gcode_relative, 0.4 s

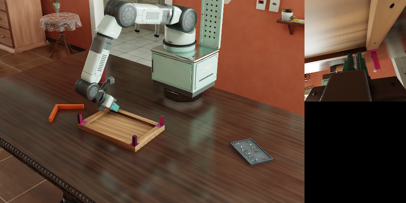R 377 -104 39, -71 -9 -70, 10 -99 3, 11. Camera 1365 983 815, -67 -58 -46, -65 76 0

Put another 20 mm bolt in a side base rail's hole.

G91 G1 X6.2 Y3.9 Z16.7 A0.3 B-0.6 C1.5 S11.2
